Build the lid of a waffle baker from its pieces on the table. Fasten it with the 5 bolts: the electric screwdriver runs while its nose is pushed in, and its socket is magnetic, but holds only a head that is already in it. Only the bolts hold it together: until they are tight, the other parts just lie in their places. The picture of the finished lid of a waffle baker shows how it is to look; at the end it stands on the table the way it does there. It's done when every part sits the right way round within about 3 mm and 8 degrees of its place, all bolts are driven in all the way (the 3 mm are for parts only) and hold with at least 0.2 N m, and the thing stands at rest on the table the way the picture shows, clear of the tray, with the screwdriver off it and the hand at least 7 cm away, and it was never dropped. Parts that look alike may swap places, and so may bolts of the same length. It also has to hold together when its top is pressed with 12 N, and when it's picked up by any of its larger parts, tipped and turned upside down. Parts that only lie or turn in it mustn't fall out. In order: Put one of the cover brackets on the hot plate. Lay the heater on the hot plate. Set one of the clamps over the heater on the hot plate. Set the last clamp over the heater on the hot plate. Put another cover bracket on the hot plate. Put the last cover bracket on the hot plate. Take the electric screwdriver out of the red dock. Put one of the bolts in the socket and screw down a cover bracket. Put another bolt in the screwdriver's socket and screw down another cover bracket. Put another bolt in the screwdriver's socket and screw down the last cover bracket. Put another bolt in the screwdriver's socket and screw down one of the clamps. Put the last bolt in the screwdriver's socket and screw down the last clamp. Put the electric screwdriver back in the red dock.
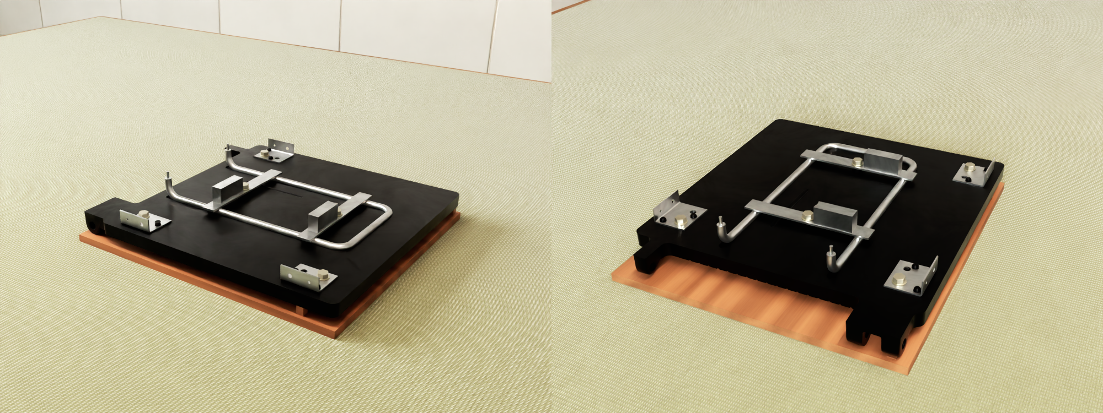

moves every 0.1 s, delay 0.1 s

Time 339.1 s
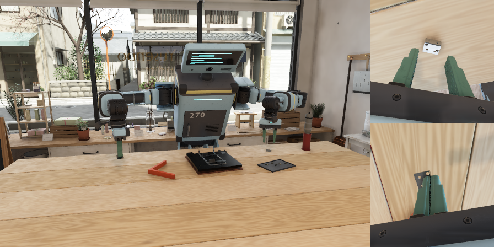C511 R431587509499600499461500592000e398533580 L616595575500600498405501532041e675541626

R549497499500477500500
R550498499501476500500
R549500498501476500500e521496476
R548500498500477499500
R547499500500477499500
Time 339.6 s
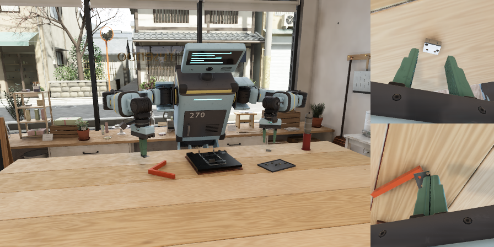C511 R457586508499600500425500566000e407532568 L616595575500600498405501532041e675541626

R547500501500477499500
R548500500500477500500
R548500498500477500500
R549500497500477499500
R548501498500477499500e535498480
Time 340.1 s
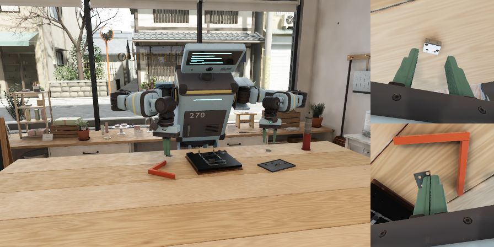C511 R483586508500600500404500528000e422532555 L616595575500600498405501532041e675541626

R547503499500477500500
R546504499499477500500
R543506499500479500500
R533511499500484499500
R520518499500491499500
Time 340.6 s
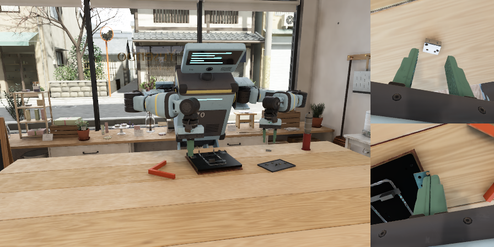C511 R509588507500600500401500485000e441533545 L616595575500600498405501532041e675541626

R508520500499496500500
R503519500
R501512500
hold
hold
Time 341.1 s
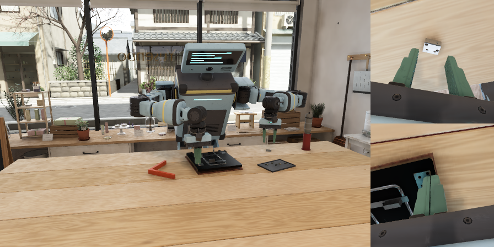C511 R514597507501600500403500476000e446538544 L616595575500600498405501532041e675541626

hold
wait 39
R500501500
R500503501
R500505501
R499505501
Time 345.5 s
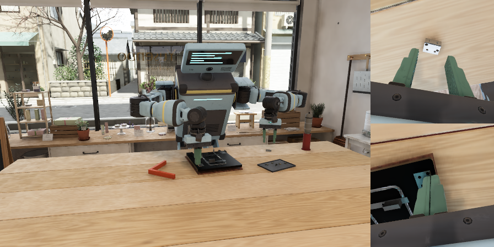C511 R514597507501600500403501477000e446538544 L616595575500600498405501532041e675541626

R499504501
R500503500
R500503500
R500503500
R499504500
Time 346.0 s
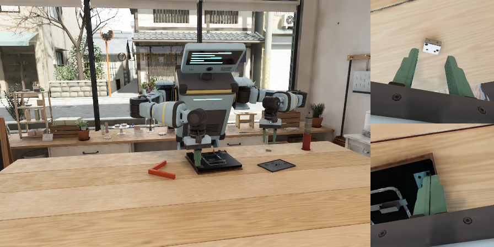C511 R514599508501600500403501476000e446539544 L616595575500600498405501532041e675541626

hold
R500500500
hold
hold
hold
hold
